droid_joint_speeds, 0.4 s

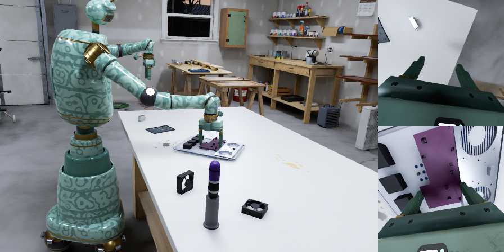R joints 55 34 -26 49 74 -105 161, 580 -452 32, 5 -1 -100, 74 -68 5, 90. L joints 89 61 -72 122 136 -126 106, 410 266 255, 0 0 -100, 0 100 0, 78. Torso joints 309. Base. Camera -3 -1827 557, 31 91 -28, 95 -31 4

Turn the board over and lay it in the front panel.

[-0.01, -0.02, 0.07, 0.00, -0.04, -0.03, -0.01, 0.27, 0.00, 0.00, 0.00, 0.00, 0.00, 0.00, 0.00, 0.29, 0.000, 0.000, 0.000, 0.000]
